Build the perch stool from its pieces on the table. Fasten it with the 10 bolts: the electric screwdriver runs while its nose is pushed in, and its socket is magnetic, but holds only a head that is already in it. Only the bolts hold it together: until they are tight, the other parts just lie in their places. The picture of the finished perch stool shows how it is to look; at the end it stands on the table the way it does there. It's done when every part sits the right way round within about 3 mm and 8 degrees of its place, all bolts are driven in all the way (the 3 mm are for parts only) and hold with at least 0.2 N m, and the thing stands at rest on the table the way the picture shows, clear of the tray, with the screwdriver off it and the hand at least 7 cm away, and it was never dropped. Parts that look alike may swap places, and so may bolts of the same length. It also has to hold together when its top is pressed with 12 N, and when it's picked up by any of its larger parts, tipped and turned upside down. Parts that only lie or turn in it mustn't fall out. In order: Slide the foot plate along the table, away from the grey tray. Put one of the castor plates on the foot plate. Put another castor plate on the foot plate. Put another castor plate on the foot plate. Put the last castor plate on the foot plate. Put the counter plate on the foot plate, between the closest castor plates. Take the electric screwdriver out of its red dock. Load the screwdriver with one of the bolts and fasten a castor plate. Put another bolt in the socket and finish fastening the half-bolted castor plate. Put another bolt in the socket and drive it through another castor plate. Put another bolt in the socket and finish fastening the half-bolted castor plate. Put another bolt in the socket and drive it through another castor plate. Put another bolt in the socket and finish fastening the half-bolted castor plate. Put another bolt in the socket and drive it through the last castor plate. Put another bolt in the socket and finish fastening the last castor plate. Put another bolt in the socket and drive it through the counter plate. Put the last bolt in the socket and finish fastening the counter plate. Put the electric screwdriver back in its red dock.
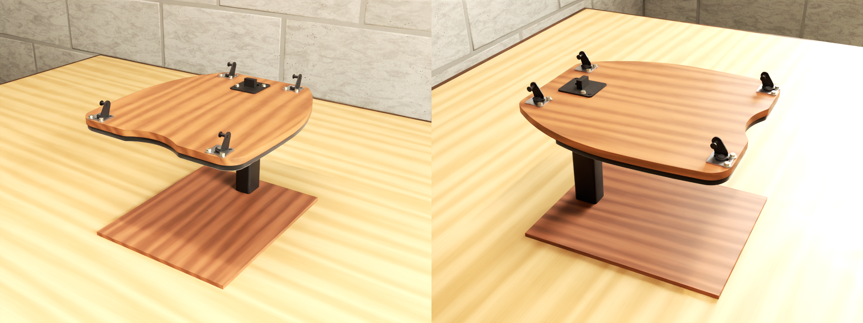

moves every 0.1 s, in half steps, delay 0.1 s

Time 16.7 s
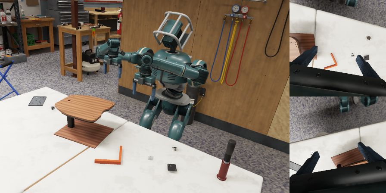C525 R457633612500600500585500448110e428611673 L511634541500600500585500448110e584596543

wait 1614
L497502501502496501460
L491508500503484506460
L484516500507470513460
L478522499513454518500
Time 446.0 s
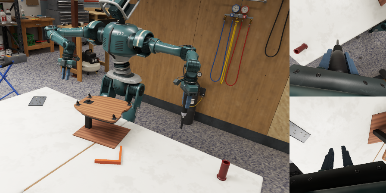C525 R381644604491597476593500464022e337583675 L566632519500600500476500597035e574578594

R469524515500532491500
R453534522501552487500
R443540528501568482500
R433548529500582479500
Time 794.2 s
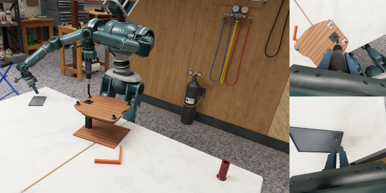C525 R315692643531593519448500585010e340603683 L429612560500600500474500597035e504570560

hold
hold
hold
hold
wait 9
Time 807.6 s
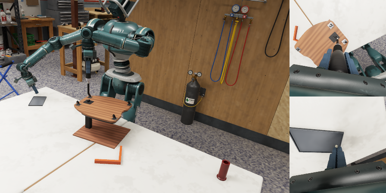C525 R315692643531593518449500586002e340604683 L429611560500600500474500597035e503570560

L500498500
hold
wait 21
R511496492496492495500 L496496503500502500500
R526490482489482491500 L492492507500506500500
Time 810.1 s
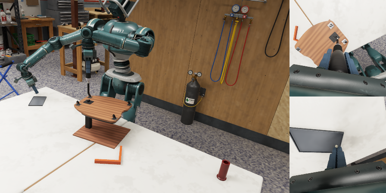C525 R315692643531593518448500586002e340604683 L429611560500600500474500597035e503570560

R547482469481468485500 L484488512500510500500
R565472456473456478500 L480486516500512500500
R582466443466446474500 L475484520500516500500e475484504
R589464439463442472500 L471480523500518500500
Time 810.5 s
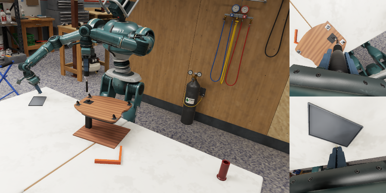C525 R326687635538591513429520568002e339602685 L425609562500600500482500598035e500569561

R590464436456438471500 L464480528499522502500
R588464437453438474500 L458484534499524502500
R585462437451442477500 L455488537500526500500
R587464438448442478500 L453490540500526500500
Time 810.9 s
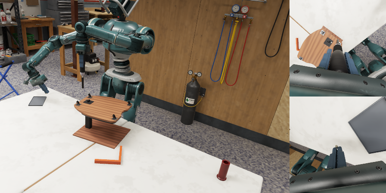C525 R344680622551586505415549521002e340602684 L418605569500600500498500600035e493566562

R584466439447444480500 L455498539500526500500
R588464437444444481500e506510481 L455504539500526500500
R588462437443448482500 L458510534502524501500
R588460437442450484500 L461514529501522503500
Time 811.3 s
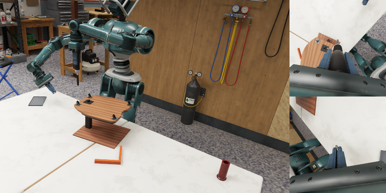C525 R363672609563578496426558465002e341604682 L408606577501600500517500599035e482565566

R586458440439452487500 L466516524499520502500
R586454440436452487500 L470518525500518500500
R579454443439456491500 L474516522500516500500
R574460449442462493500 L479514518500514500500
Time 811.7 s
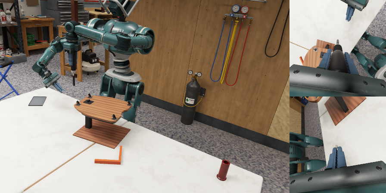C525 R381663596573567488452538421002e344608677 L401610582500600500531500595035e475567569

R563468457448468494500 L482512515500512500500
R553476466457474495500 L486510513500510500500
R541484472468482496500 L490510510500508500500
R528488479476488498500 L493508505500506500500
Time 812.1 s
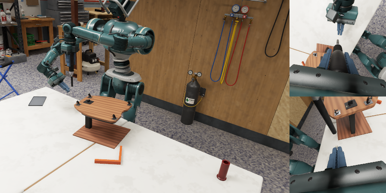C525 R394657588579559483472509404002e347612672 L397612585500600500539500592035e471568571

R517492486487494499500 L495504502
R507496495494498499500 L497500501
hold
R499500502500500500500
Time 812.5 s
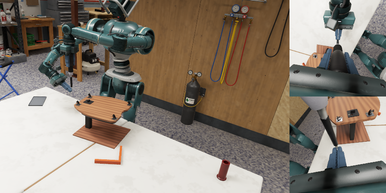C525 R397655586580557481476500403002e349614671 L396614585500600500541500591035e470569571

hold
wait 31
L500500500
L503502499
L503506499
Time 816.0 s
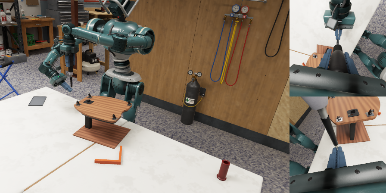C525 R397655586580557481476500403002e349614671 L396614585500600500541500591035e470569571

L504510497
L503512499
L502510501
L499506502
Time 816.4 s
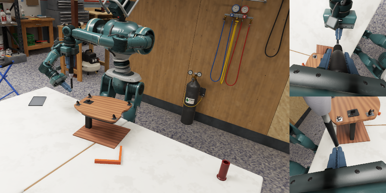C525 R397655586580557481476500403002e349614671 L397616585500600500541500591035e470570571

L498504503
L497502505
hold
L498500499
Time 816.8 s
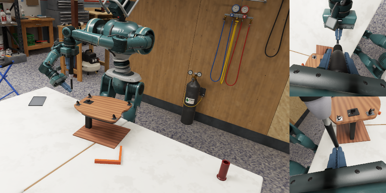C525 R397656586580557481476501403002e349614671 L397617586500600500540500591035e470571571

L502500497
L505500498
L506500501
L504500505
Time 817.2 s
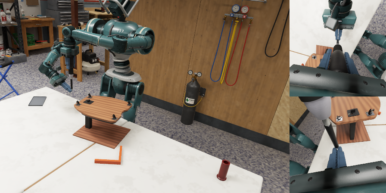C525 R397656586580557481476500403002e349614671 L397617585500600500541500591035e470571571

L499502502
hold
L498500499
hold
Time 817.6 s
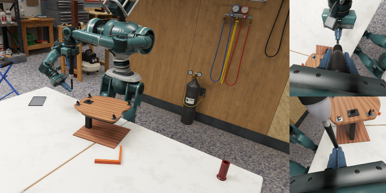C525 R397655586580557481476500403002e349614671 L397617586500600500541500591035e470571571

hold
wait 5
R500500500500500500518
hold
hold
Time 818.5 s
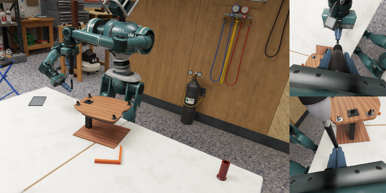C525 R397655586580557481476500403003e349614671 L397617586500600500541500591035e470571571

R500500500
R497498501 L501494498
R488488505 L505478496
R475476509 L511462488
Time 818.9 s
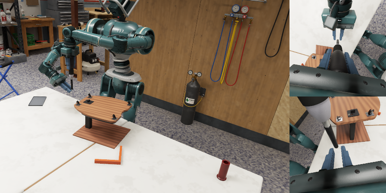C525 R397655586580557481476500403020e349613671 L397617586500600500541500591035e470571571

R463460509 L530452471
R460446510 L547452453
R465430506 L563460436
R472418505 L569472429
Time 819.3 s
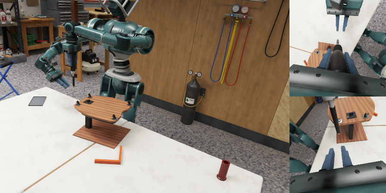C525 R390648587580557481476500403020e346610673 L403609580500600500541500591035e476567568

R477410504 L571488425
R482406504 L570500424
R486414504 L565514428
R488426505 L560522433
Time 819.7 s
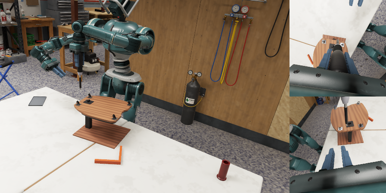C525 R385629588580557481476500403020e342602674 L417606565500600500541500591035e491566563

R491442504 L549524445
R494454503e491476500 L539520458
R496466503 L530516471
R497478501 L522510480
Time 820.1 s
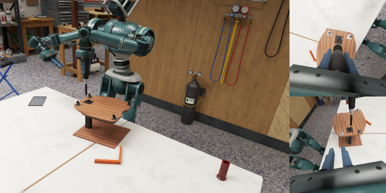C525 R383616589580557481476500403020e340597674 L428611553500600501541499591035e501570561

R500488500 L510502490
hold
hold
hold
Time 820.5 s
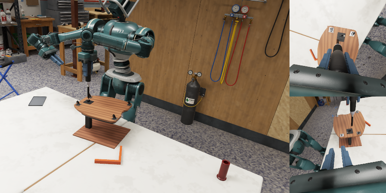C525 R382613589580557481476500403020e340595674 L431612550500600500541500591035e504571560

hold
hold
hold
hold
R500500500
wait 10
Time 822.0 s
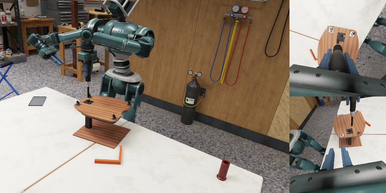C525 R382613589580557481476500403020e340595674 L431612550500600500541500591035e504571560

hold
hold
hold
hold
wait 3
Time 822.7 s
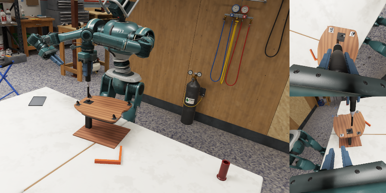C525 R382613589580557481476500403020e340595674 L431612550500600500541500591035e504571560

hold
hold
hold
hold
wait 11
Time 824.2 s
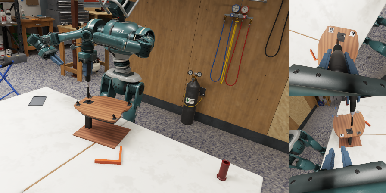C525 R382613589580557481476500403020e340595674 L431612550500600500541500591035e504571560

hold
hold
hold
hold
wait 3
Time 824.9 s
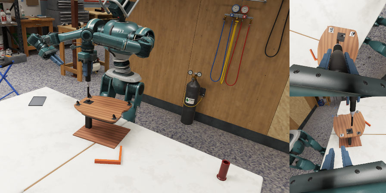C525 R382613589580557481476500403020e340595674 L431612550500600500541500591035e504571560

hold
hold
hold
hold
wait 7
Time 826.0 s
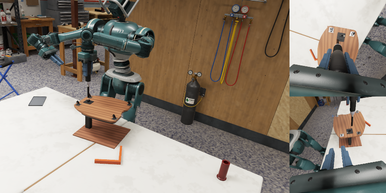C525 R382613589580557481476500403020e340595674 L431612550500600500541500591035e504571560

hold
hold
hold
hold
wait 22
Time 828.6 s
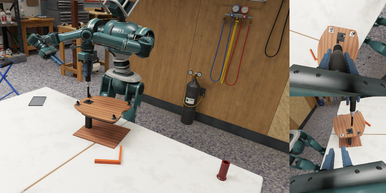C525 R382613589580557481476500403020e340595674 L431612550500600500541500591035e504571560

hold
hold
hold
hold
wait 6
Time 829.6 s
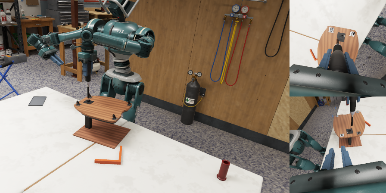C525 R382613589580557481476500403020e340595674 L431612550500600500541500591035e504571560

hold
hold
hold
hold
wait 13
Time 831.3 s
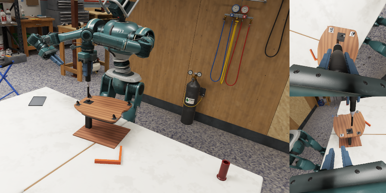C525 R382613589580557481476500403020e340595674 L431612550500600500541500591035e504571560

hold
hold
hold
hold
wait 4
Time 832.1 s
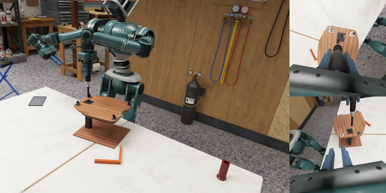C525 R382613589580557481476500403020e340595674 L431612550500600500541500591035e504571560

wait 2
L500502500
L500506500
L500510500
L500512500
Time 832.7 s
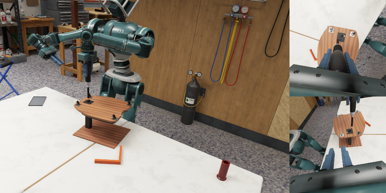C525 R382613589580557481476500403020e340595674 L431613550500600500541500591035e504571560

L501518498
L501520498
L501518498
L500514500
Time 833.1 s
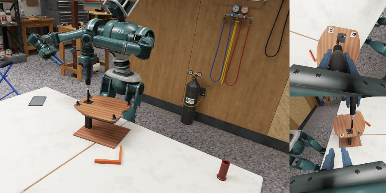C525 R382613589580557481476500403020e340595674 L431617550500600500541499591035e505573560

L502510501
L501506503
L498502503
L495500504
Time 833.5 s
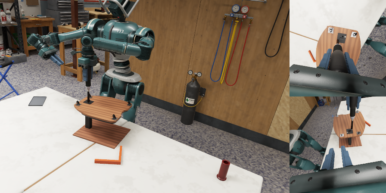C525 R382613589580557481476500403020e340595674 L431619550500600500541500591035e505574560

hold
L497498498
L500498496
L504500497501500503500
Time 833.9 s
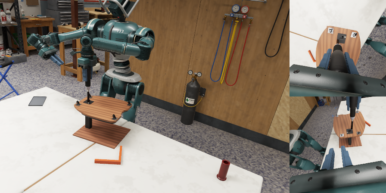C525 R382613589580557481476500403020e340595674 L431620550501600500541499591035e504574560

L503500502
hold
L499500502
hold
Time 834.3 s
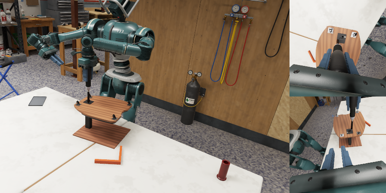C525 R382613589580557481476500403020e340595674 L431620550500600500541500591035e505575560

L497500501
hold
L499498502
hold
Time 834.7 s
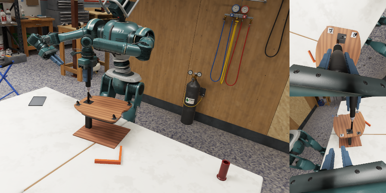C525 R382613589580557481476500403020e340595674 L431620550501600500541499591035e505575560

hold
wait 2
L499504502
L497510501
L497512501
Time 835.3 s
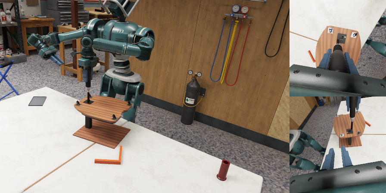C525 R382613589580557481476500403020e340595674 L431621550501600500541500591035e505575560

L497514501
hold
L500512500
hold
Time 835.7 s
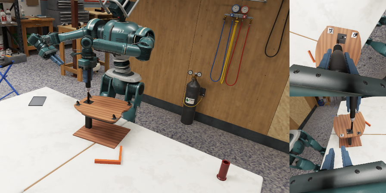C525 R382613589580557481476500403020e340595674 L431622550501600500541500591035e505575560

hold
hold
hold
hold
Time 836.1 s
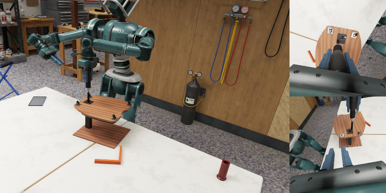C525 R382613589580557481476500403020e340595674 L431622550501600500541500591035e505575560

hold
hold
hold
hold
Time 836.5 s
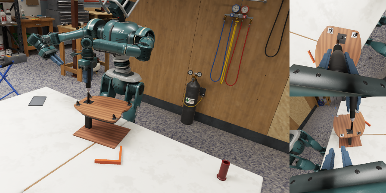C525 R382613589580557481476500403020e340595674 L431622550501600500540500591035e505575560

hold
hold
hold
L497510501
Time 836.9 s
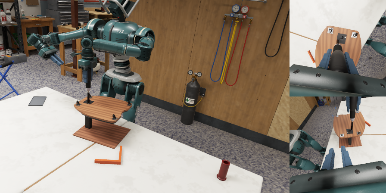C525 R382613589580557481476500403020e340595674 L431622550501600500540500591035e505575560

hold
hold
L497510501
hold
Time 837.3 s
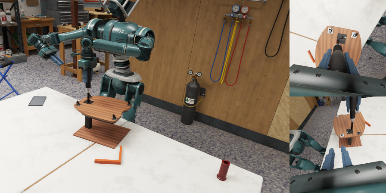C525 R382613589580557481476500403020e340595674 L431622550501600500540500591035e505575560

hold
hold
hold
L499510502
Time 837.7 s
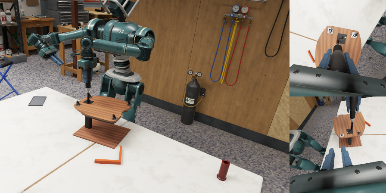C525 R382613589580557481476500403020e340595674 L431622550501600500540500591035e504575560

hold
hold
hold
hold
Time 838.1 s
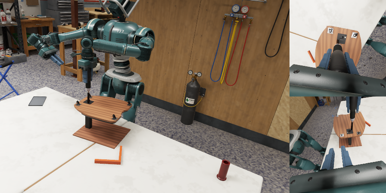C525 R382613589580557481476500403020e340595674 L431622550501600500540500591035e505575560

hold
hold
hold
L498508499
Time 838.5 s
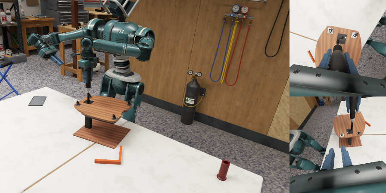C525 R382613589580557481476500403020e340595674 L431622550501600500540500591035e505575560

hold
hold
hold
hold
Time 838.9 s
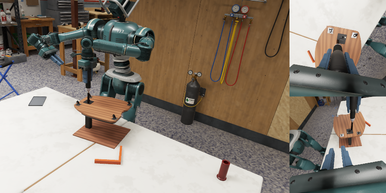C525 R382613589580557481476500403020e340595674 L431622550501600500540500592035e505576560

hold
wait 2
L498498499
L498484499
L498470499
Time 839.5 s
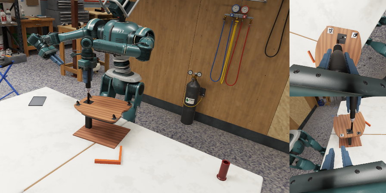C525 R382613589580557481476500403020e340595674 L431622550501600500540499591035e505575560

L499454502
L501458503
R500500500 L503466499
L502474497
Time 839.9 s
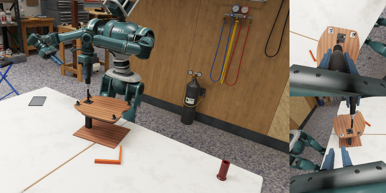C525 R382613589580557481476500403020e340595674 L431615550500600500541500591035e504572560

L501480498
hold
hold
L500498500
